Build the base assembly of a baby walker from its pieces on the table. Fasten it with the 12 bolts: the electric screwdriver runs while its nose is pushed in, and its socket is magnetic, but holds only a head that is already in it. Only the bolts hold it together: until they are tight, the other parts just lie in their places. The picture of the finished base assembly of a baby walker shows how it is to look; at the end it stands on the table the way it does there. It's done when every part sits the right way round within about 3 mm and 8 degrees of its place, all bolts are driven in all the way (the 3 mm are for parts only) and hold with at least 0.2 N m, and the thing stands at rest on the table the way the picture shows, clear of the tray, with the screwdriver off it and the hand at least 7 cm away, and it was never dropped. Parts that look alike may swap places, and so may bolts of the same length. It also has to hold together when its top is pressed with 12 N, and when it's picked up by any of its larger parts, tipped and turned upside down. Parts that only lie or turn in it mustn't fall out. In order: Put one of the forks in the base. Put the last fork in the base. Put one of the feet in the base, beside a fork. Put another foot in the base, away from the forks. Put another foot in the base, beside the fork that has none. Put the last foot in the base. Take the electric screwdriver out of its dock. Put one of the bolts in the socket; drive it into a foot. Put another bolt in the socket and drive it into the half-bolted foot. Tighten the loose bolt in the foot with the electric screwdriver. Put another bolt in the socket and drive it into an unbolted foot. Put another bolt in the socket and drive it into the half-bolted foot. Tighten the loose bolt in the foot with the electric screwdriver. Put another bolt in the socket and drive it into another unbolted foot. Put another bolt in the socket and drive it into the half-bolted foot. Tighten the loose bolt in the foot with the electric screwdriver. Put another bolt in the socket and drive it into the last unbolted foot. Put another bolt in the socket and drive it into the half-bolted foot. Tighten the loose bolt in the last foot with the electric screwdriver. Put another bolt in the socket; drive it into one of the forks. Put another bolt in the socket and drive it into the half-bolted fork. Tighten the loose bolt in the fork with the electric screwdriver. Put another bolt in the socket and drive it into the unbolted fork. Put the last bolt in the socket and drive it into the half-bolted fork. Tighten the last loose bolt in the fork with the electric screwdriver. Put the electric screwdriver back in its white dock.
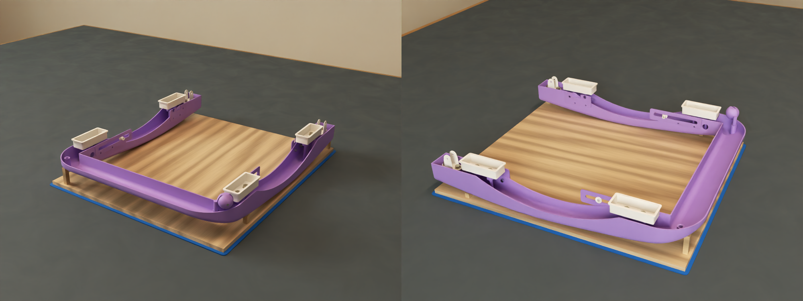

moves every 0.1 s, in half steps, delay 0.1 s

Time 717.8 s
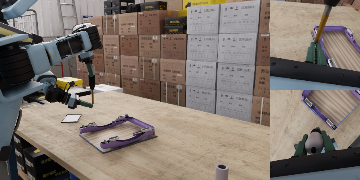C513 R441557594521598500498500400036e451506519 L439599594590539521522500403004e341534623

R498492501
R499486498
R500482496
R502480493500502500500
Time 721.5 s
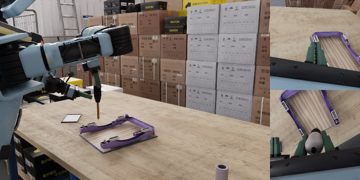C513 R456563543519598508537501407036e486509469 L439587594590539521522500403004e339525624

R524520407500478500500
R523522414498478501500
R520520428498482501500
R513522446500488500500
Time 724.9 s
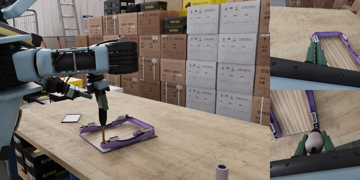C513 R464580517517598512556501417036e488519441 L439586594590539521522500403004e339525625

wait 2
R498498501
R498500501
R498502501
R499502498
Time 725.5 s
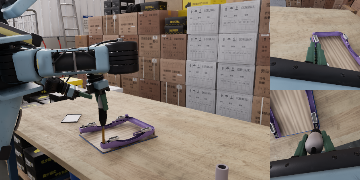C513 R463580517517598512556501417036e488519442 L439586594590539521522500403004e339525625

R497500499
hold
R502498499
R504498499
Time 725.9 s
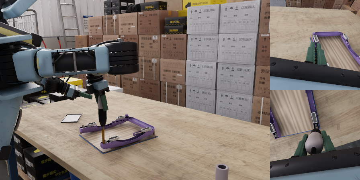C513 R463580517517598512556500417036e488519442 L439586594590539521522500403004e339525625

R503498501500500500500
R500498504
R499498503
R499498498
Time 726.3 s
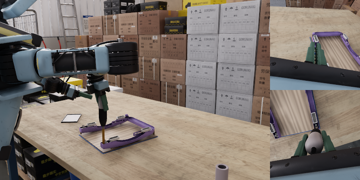C513 R463580517517598512556500417036e488519442 L439586594590539521522500403004e339525625

hold
R499500498
R500500500
hold
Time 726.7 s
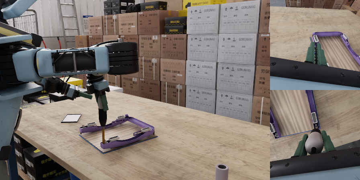C513 R463580517517598512556501417036e488519441 L439586594590539521522500403004e339525625

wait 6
R500502500
R500504500
R500508500
R500510500
hold
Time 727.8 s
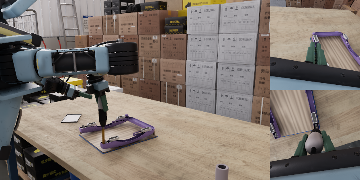C513 R463581517517598512556501417036e488520442 L439586594590539521522500403004e339525625

hold
R502506499
hold
hold
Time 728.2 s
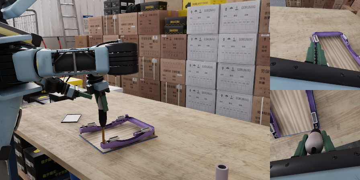C513 R463581517517598512556501417036e488520442 L439586594590539521522500403004e339525625

hold
hold
R500500500
R500496500
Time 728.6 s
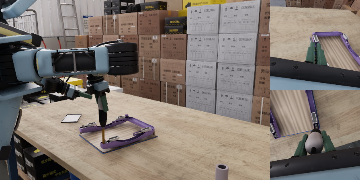C513 R463581517517598512556501417036e488520442 L439586594590539521522500403004e339525625

hold
R500498500
hold
hold
hold
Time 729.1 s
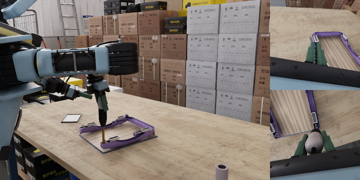C513 R463581517517598512556501417036e488520442 L439586594590539521522500403004e339525625

hold
hold
hold
R500500500
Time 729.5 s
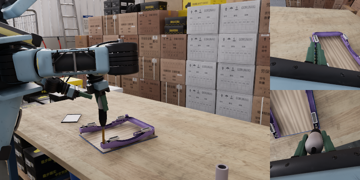C513 R463581517517598512556501417036e488520442 L439586594590539521522500403004e339525625

R500502500
R500506500
R500508500
R500510500
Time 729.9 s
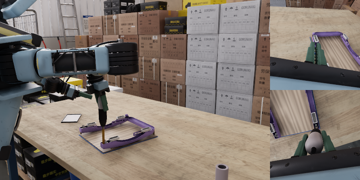C513 R463581517517598512556501417036e488520442 L439586594590539521522500403004e339525625

hold
R500508500
hold
hold
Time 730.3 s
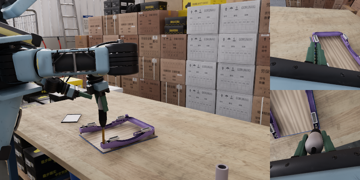C513 R463582517517598512557500417036e488520442 L439586594590539521522500403004e339525625

hold
R502506499
hold
R502508499
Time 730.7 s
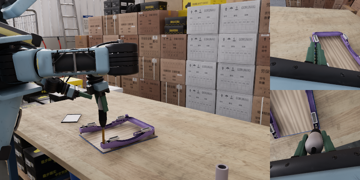C513 R463582517517598512557501418036e488520442 L439586594590539521522500403004e339525625

hold
hold
hold
hold
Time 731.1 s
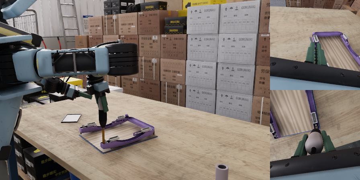C513 R463582517517598512557501417036e488520442 L439586594590539521522500403004e339525625

R500508500
hold
hold
R502506499
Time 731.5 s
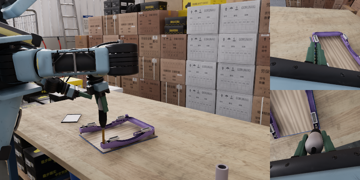C513 R463582517517598512556500417036e488520442 L439586594590539521522500403004e339525625

hold
hold
R500508500
R499508498
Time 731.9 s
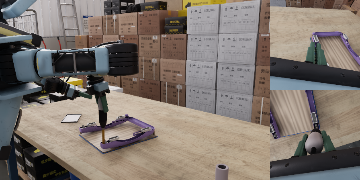C513 R463582517517598512556501417036e488520442 L439586594590539521522500403004e339525625

hold
hold
hold
R502508499
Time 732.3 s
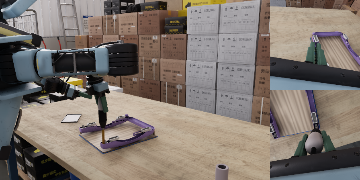C513 R463582517517598512557501418036e488521442 L439586594590539521522500403004e339525625

hold
hold
hold
R501506497
R501500497
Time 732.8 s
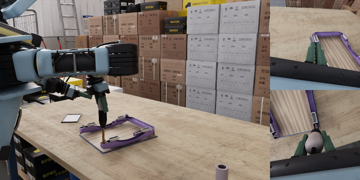C513 R463582517517598512557501418036e488521441 L439586594590539521522500403004e339525625

R500496500
R500498500
hold
hold
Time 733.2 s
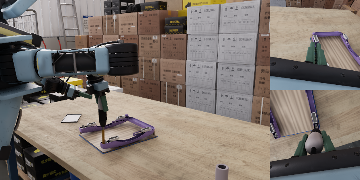C513 R463581517517598512557501418036e488520442 L439586594590539521522500403004e339525625

hold
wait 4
R502498499
R502484499
R503470501e499480503
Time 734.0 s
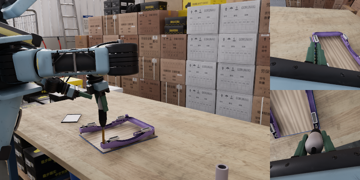C513 R463581517516598513556501417036e488520441 L439586594590539521522500403004e339525625

R507466506
R512478510
R516492513
R514504509
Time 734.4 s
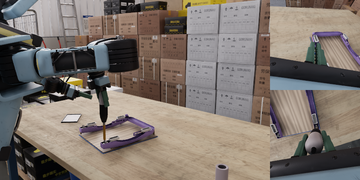C513 R465576518517598512556500417036e488517442 L439586594590539521522500403004e339525625

R508510505
R501514502
R498514501
R500512500
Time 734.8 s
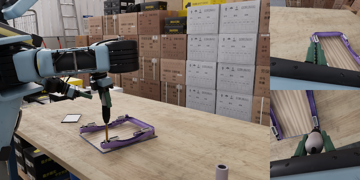C513 R467579520517598512556501417036e488519442 L439586594590539521522500403004e339525625

R500508500
hold
R500500500
hold
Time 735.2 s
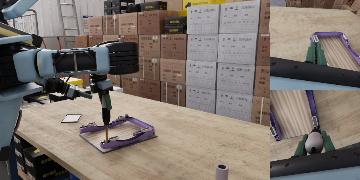C513 R467580520517598512556500417036e488519443 L439586594590539521522500403004e339525625

hold
hold
hold
hold
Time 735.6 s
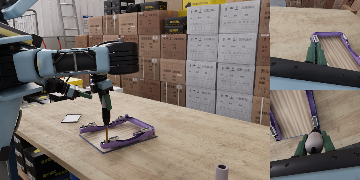C513 R467580520517598512556500417036e488519443 L439586594590539521522500403004e339525625

hold
R500502500
R500504500
R500508500
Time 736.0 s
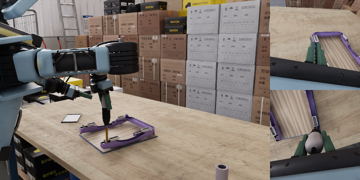C513 R467580520517598512556500417036e488520443 L439586594590539521522500403004e339525625

R500510500
R500510500
hold
R500508500
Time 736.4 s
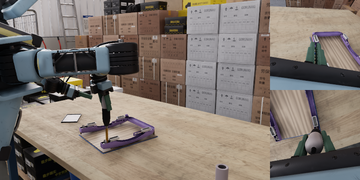C513 R467581520517598512556500417036e488520443 L439586594590539521522500403004e339525625

hold
hold
hold
R502506499
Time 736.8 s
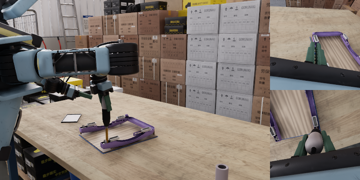C513 R467582520517598512556500417036e489520443 L439586594590539521522500403004e339525625

hold
hold
hold
hold
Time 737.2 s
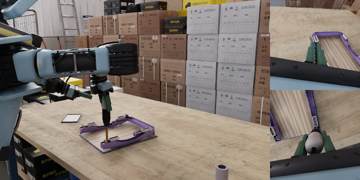C513 R467582520517598512557501418036e489520443 L439586594590539521522500403004e339525625

hold
R502508499
hold
hold
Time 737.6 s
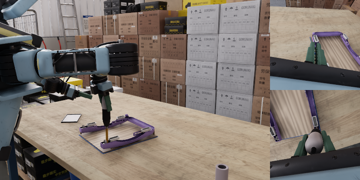C513 R467582520516598512557501418036e488520442 L439586594590539521522500403004e339525625

R500506500
hold
hold
hold
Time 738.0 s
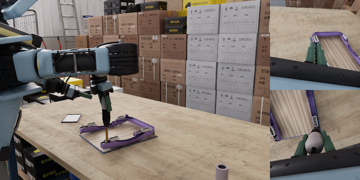C513 R467582520517598512557500418036e489520443 L439586594590539521522500403004e339525625

hold
hold
R502508499
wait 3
R500504500
R500500500
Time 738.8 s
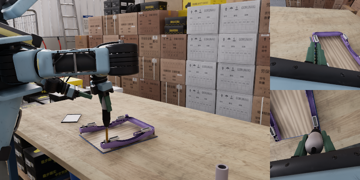C513 R467582520517598512557501418036e489520443 L439586594590539521522500403004e339525625

R500496500
R500496500
hold
hold
